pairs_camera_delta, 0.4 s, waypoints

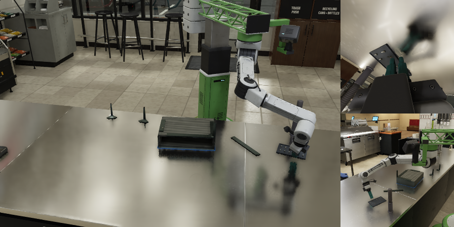R 649 208 1645, 15 57 81, -71 63 -31, 11. Base. Camera 965, -1 -89 -45

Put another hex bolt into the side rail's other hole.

position x=+3 y=-4 z=-1 rotation rx=+13.6 ry=+18.7 rz=+18.1 | base forward=+0 left=+1 turn_left=+0.0
